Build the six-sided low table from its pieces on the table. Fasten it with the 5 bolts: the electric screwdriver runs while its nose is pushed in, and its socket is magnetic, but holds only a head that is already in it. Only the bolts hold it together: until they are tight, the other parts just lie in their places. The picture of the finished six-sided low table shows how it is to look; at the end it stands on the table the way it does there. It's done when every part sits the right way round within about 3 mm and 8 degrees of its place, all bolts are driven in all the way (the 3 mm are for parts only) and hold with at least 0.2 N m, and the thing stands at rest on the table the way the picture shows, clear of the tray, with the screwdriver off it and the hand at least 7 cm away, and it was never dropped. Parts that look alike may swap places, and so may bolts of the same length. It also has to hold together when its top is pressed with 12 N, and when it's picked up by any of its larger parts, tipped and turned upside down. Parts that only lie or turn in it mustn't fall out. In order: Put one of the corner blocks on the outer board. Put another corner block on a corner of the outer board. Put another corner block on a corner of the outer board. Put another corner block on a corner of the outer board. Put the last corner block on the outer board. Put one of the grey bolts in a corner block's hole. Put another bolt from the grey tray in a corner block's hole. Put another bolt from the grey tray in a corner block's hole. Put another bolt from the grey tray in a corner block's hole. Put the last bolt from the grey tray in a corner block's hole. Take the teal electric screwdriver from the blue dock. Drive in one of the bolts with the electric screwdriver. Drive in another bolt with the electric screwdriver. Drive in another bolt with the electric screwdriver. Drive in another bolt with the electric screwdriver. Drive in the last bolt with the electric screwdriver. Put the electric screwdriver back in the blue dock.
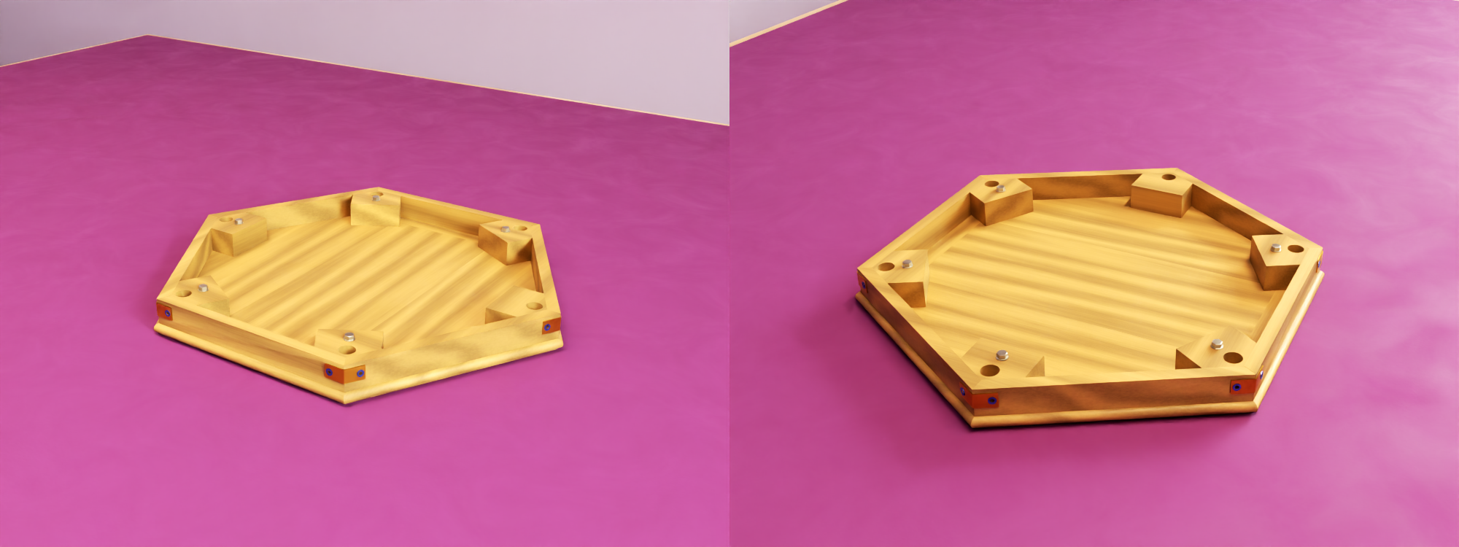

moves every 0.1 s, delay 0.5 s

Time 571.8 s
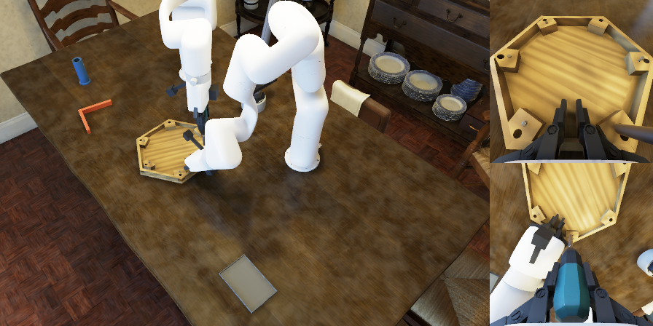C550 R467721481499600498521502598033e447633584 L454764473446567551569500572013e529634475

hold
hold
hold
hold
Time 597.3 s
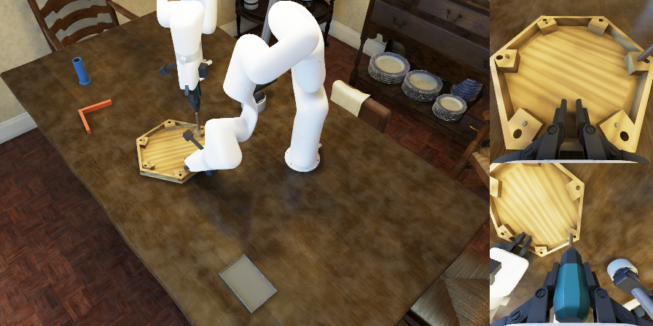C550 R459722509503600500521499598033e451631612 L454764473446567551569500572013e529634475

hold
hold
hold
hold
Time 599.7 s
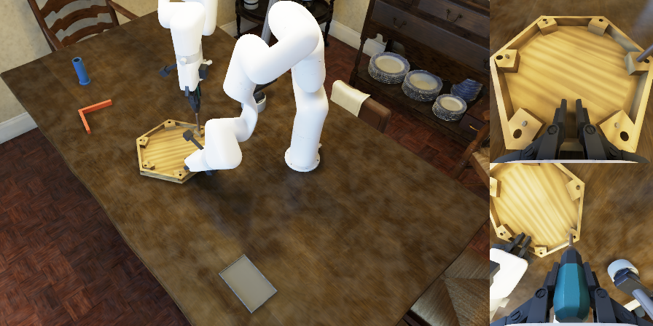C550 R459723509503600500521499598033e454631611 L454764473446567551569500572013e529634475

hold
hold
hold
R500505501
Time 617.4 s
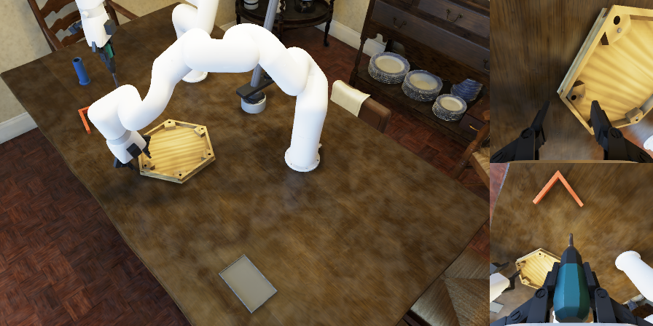C550 R383702539503600500521499598033e455631616 L413755463517597517568476569056e497656484

L501505501
L501505501
L500504501
L501505500
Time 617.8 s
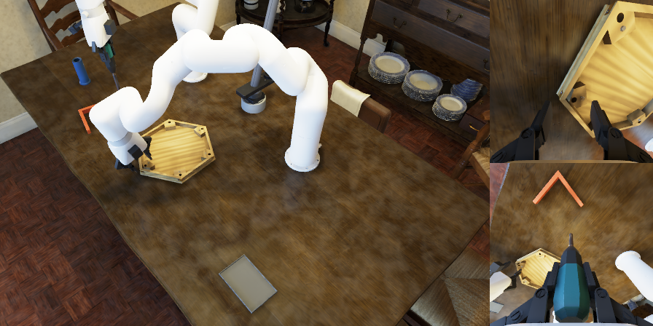C550 R383702539503600500521499598033e455631616 L414758464517597517568476569056e497656484

L501505501
L501505501
hold
L500501500
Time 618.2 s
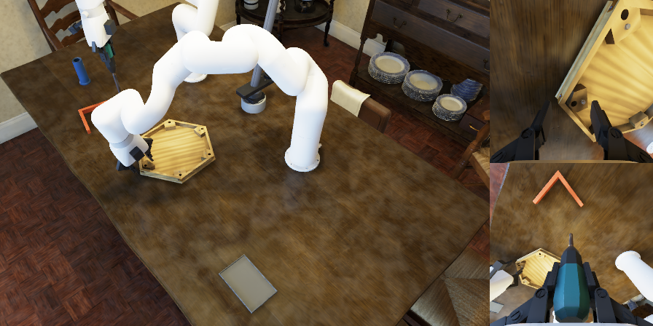C550 R383702539503600500521499598033e455631616 L414760464517597517568476569056e497657484

hold
hold
hold
hold
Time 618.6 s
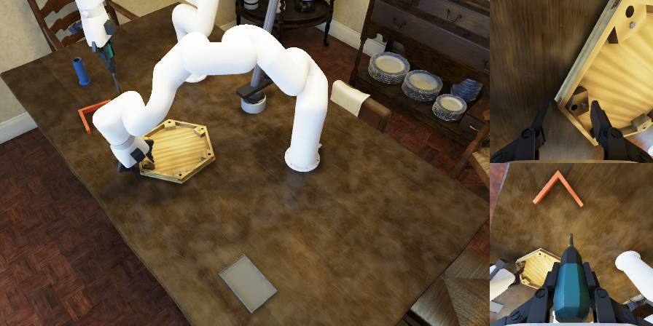C550 R383702539503600500521499598033e455631616 L414762464517597517568476569056e496657484

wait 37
L500500500500500500478
hold
hold
hold
hold
hold
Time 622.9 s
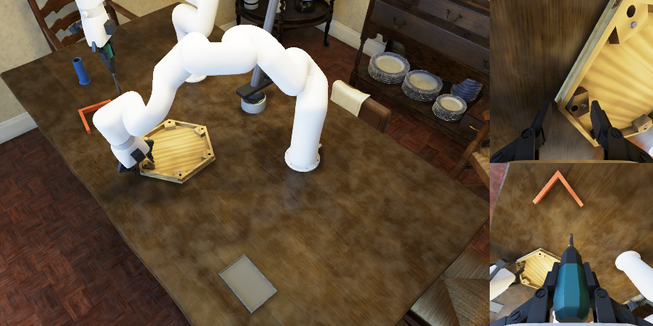C550 R383702539503600500521499598033e455631616 L414762464517597517568476569056e496657484

hold
hold
hold
hold
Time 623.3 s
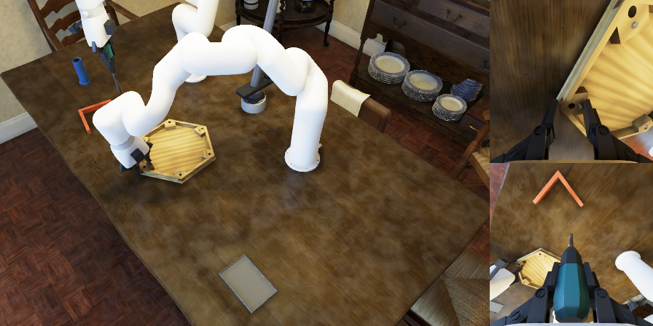C550 R383702539503600500521499598033e455631616 L414762464517597517568476569036e496657484

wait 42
L501501501500500500514
hold
hold
hold
hold
hold
hold
hold
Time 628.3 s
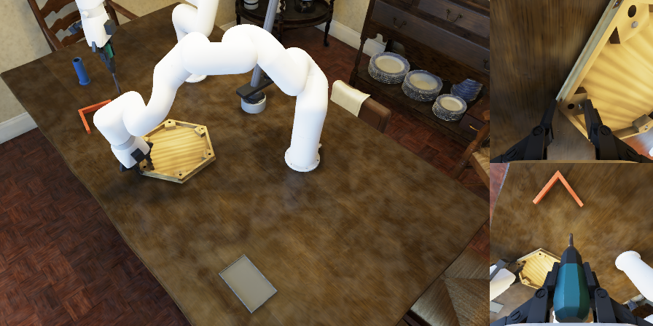C550 R383702539503600500521499598033e455631616 L415762465517597517568476569048e496657484

hold
hold
hold
hold
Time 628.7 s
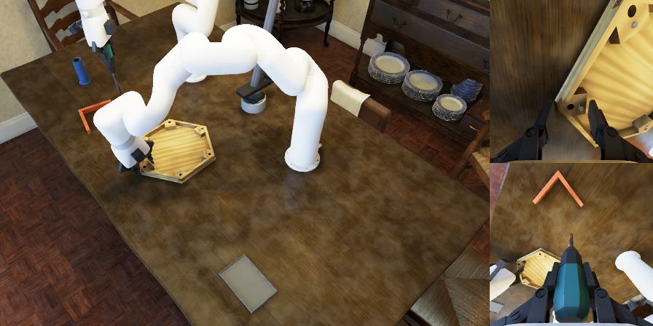C550 R383702539503600500521499598033e455631616 L415762464517597517568476569050e496657484

hold
hold
hold
hold
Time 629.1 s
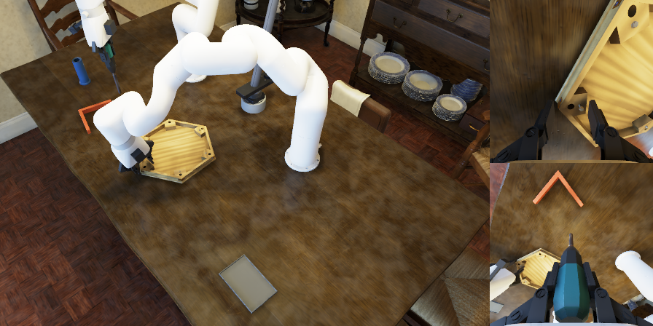C550 R383702539503600500521499598033e455631616 L415762464517597517568476569050e496657484

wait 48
R502499495 L499494499
R506500487 L498486497500500500497
R512502476 L496475497503500502500
R515504468 L499468499507501503488e510488495
R518505461 L506471506513502509500
R520505458 L515481513519502515490
R521505458 L524492513521501518500
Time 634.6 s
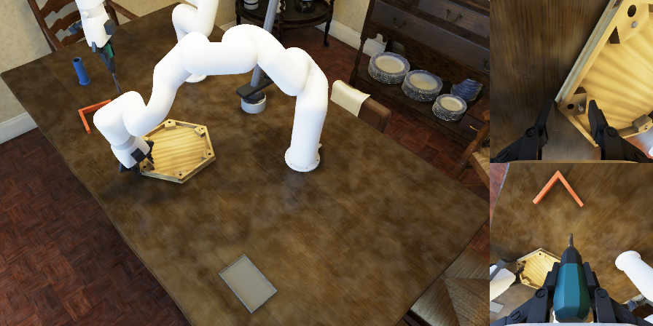C550 R383702538503600500521499598033e454631615 L415761464517597517568476569050e497656484

R521505458499500501500 L527493514520500520488
R520504458 L529493511517497522500
R519504458 L533497507514495521489
R519505458 L539501504510493520500
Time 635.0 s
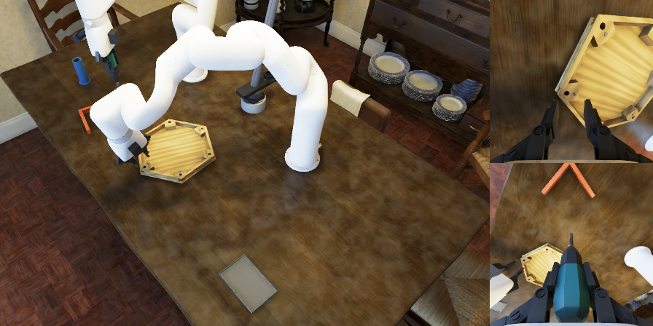C550 R390704524503600501521499598033e450630609 L415749465508595529572474564036e505648481

R519505459 L543505503506492518500
R520505458 L547511502503491515500
R519506459 L546515502500491512500
R519507459 L539523503499494508500
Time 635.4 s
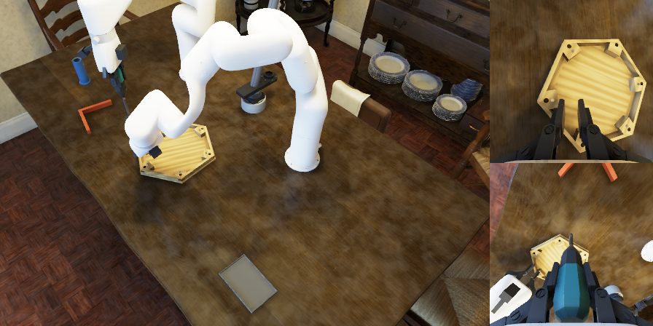C550 R399707507502600500521500598033e444630599 L427746470481583553578480559018e522637476

R519507460 L526531502499496505500
R519508461 L514531501
R518510464 L505524501
R512513474 L499513499
